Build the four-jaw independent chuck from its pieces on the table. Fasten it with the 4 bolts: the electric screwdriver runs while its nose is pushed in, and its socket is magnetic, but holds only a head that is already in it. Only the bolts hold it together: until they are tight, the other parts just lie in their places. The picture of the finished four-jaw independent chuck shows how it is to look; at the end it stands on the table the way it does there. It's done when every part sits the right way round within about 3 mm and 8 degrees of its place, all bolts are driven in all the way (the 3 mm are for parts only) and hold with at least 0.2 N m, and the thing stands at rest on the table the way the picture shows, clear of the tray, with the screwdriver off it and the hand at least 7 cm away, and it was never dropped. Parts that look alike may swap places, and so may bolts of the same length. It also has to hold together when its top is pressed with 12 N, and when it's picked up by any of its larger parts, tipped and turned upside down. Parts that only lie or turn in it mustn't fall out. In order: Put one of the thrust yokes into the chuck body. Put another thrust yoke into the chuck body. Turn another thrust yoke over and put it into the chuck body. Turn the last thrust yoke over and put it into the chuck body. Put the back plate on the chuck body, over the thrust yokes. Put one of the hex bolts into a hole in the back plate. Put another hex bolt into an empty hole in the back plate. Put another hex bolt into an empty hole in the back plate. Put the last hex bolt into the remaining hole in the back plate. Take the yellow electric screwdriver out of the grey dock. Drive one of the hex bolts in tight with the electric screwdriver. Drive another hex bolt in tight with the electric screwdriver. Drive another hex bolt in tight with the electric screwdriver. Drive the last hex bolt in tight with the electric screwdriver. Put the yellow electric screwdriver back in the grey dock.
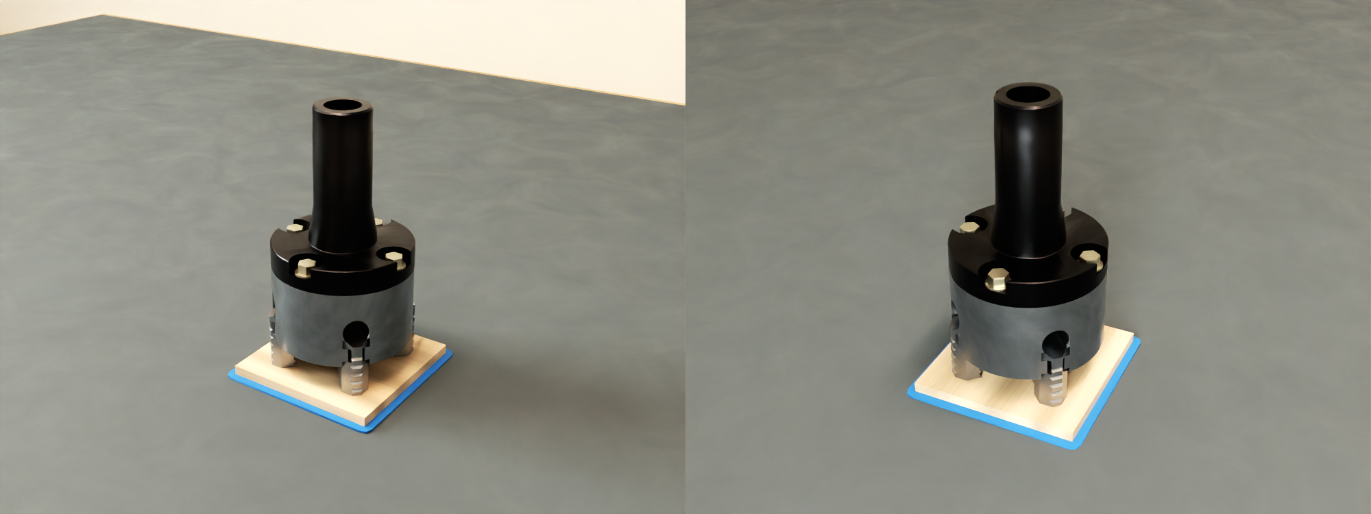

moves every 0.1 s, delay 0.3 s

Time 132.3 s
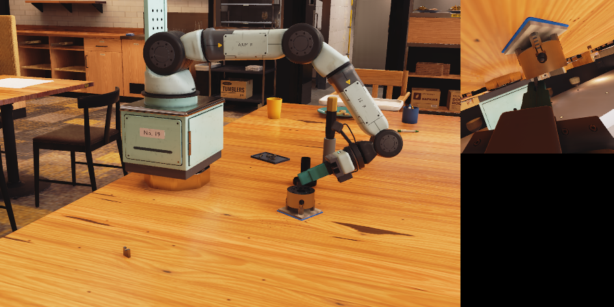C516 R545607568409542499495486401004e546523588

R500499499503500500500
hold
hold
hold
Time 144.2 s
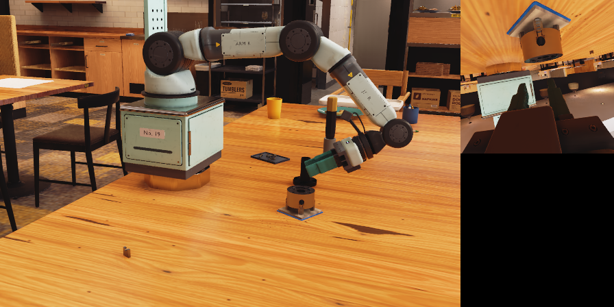C516 R549599566410543505495500400034e545520585

R478496486499501491500
R470495480499501488500
R464495477499501486500
R462496475499502485500
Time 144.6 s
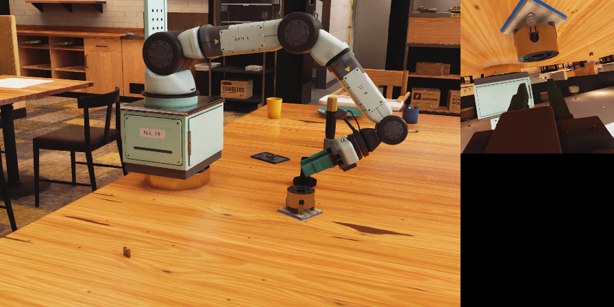C516 R543598563413549505494500400034e542511583

R461497474499502485500
R462498474499501485500
R462499474498501485500
R462501473498501484500
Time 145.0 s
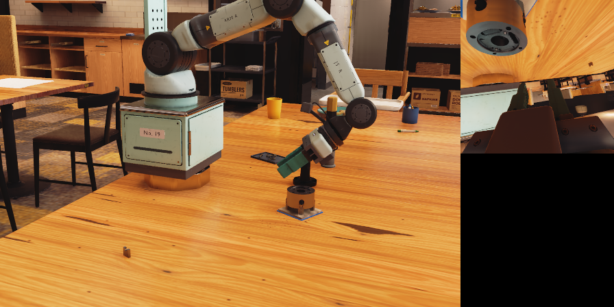C516 R527596552426567506492500400034e531491575

R462503474498501484500
R462504475498501485500
R461505474498501485500
R461505474499502485500
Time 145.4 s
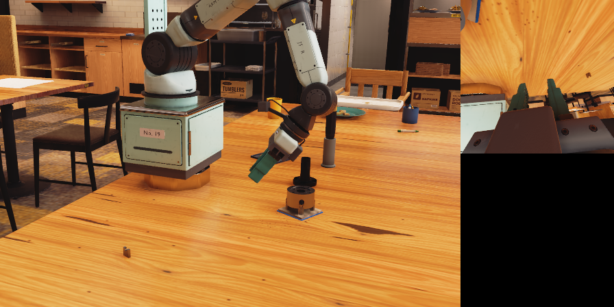C516 R510597540444583505490500400034e517478568

R462505474498502485500
R462505474498501485500
R462506475498501485500
R463508475498501485500
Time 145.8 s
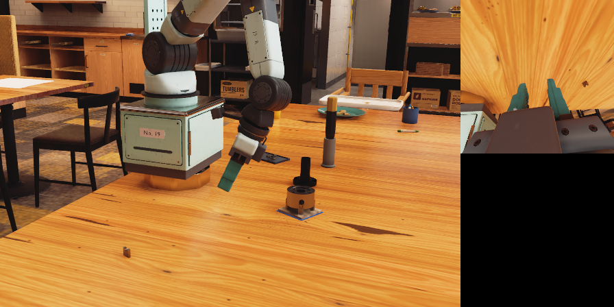C516 R493599529464593504488500401034e500471559

R462511476498501485500
R462512477497501486500
R461513477497502486500
R463514477498502486500
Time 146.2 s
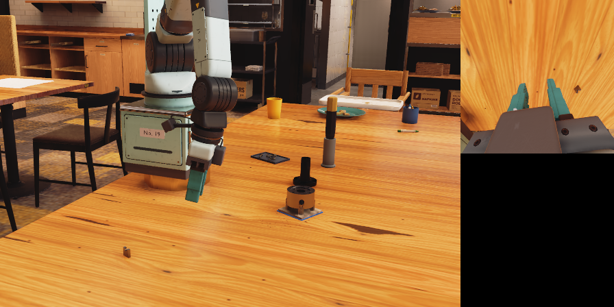C516 R477603517486599502487501401034e477470548

R463514476498501485500
R464514476497501486500
R466516478497501487500
R471517481498501489500
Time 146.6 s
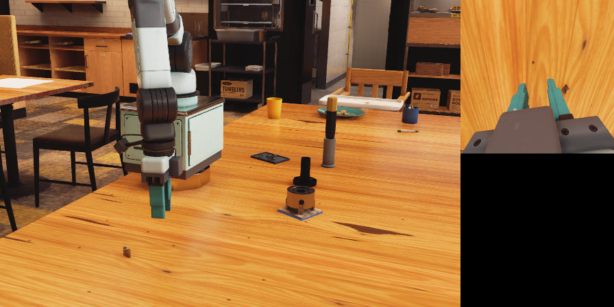C516 R460609507508600499485500401034e445477541

R477516486499501492500
R487512493499501495500
R494508498
R499504499
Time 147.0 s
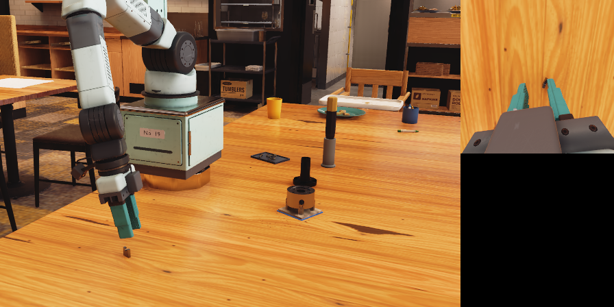C516 R448616498523597496484500401034e420489541

hold
hold
hold
hold
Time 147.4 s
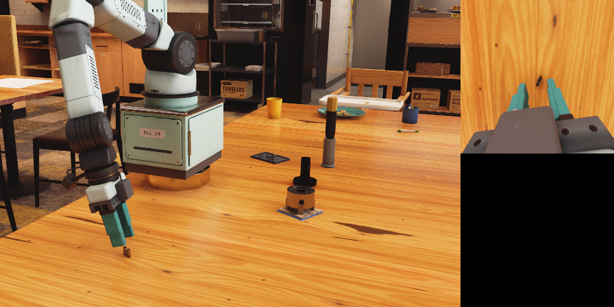C516 R446618498525597496483500401034e417492541

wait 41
R500500500500500500503
R500501500500502499500
R500501500500504499496
R500501500499508498500
R501501500499512497493
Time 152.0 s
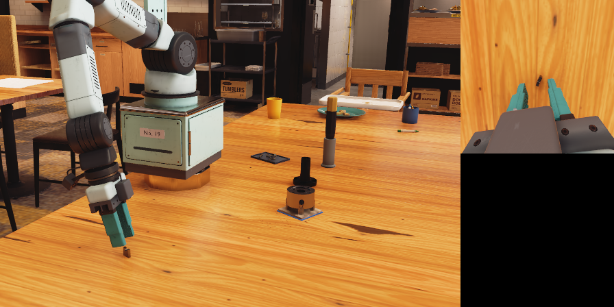C516 R446618498526597495482500402037e417492541

R500502500498515496500
R500503500498517495500
R500503500498518495500
R501503500497517495496
